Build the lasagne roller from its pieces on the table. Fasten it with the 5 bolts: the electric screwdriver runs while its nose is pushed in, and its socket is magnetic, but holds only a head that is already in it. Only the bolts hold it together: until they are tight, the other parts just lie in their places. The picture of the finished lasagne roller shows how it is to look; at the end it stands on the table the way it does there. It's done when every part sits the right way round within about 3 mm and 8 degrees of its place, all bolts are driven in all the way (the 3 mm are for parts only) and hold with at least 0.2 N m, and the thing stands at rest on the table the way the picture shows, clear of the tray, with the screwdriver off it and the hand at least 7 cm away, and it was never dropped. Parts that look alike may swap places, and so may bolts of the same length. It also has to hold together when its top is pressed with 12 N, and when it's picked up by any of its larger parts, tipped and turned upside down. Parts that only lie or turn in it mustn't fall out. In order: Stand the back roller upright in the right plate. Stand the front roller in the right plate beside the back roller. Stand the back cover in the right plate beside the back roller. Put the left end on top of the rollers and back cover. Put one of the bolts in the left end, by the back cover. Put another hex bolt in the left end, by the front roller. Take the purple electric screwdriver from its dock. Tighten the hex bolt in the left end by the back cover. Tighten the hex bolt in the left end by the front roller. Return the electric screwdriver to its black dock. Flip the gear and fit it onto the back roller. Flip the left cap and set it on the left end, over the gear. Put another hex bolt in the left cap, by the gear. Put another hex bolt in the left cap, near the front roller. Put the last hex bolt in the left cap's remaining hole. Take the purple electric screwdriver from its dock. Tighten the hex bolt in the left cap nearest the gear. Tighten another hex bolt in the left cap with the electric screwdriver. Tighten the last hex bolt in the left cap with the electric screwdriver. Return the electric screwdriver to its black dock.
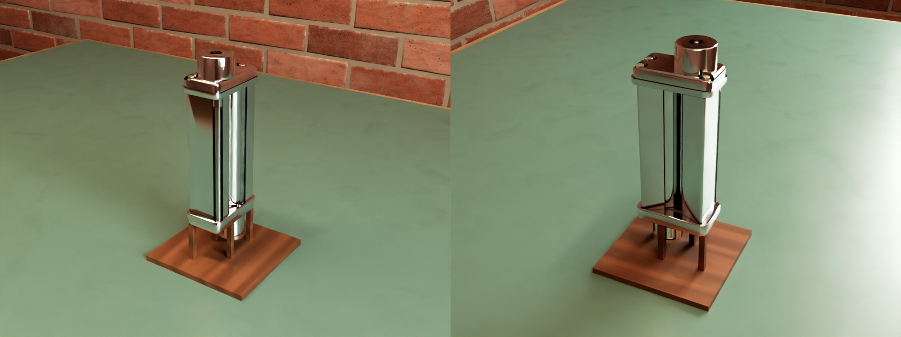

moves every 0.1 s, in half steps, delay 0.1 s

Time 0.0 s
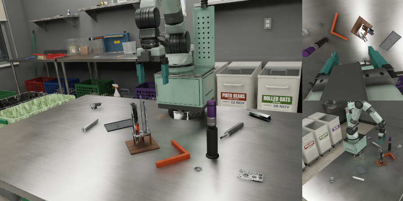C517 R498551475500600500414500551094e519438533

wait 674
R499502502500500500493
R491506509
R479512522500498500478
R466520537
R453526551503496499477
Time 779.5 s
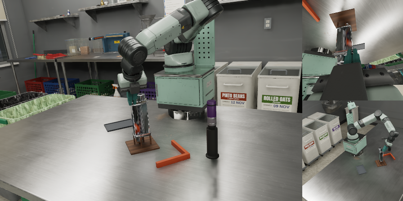C517 R476568472486587548404500471006e550488483

hold
hold
hold
R500500500500500500514
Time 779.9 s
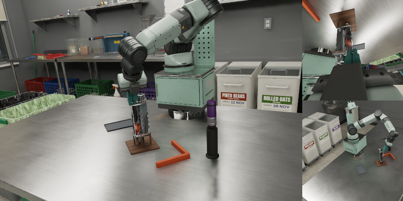C517 R476568472486587548404500471006e550488483

R500500500500500500504
hold
hold
hold
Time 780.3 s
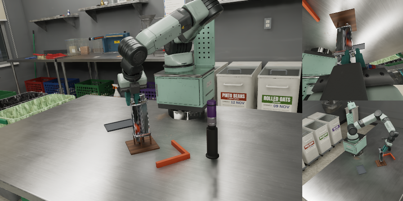C517 R476568472486587548404500471018e550488483

hold
hold
hold
hold
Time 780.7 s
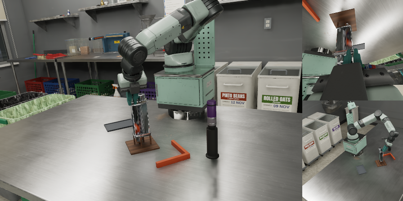C517 R476568472486587548404500471010e550488483

hold
hold
hold
hold
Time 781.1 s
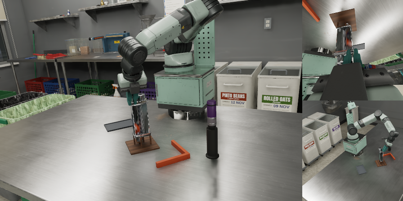C517 R476568472486587548404500471010e550488483

hold
hold
hold
hold
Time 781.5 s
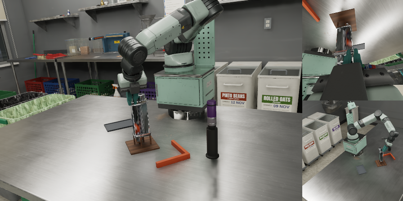C517 R476568472486587548404500471010e550488483

hold
hold
hold
hold
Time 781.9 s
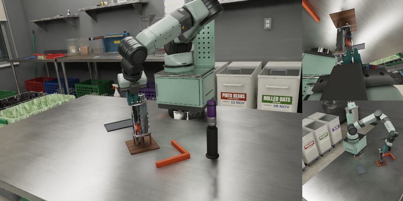C517 R476568472486587548404500471010e550488483

hold
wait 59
R501496498
R502486496
R502474495
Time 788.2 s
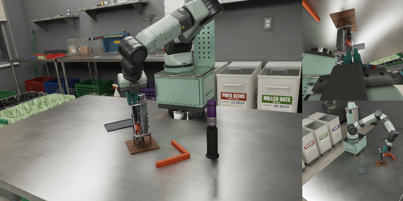C517 R476567472486587548404500471010e550488483

R504464491498500499500
R502464490492502499512
R501474494484504497500
R498484499475506493516
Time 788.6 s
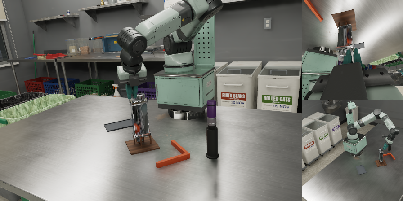C517 R476561471487589544404500472011e550484485

R498488505463510490500
R495486506455512489500
R497488507454512490500
R496492505462510492500
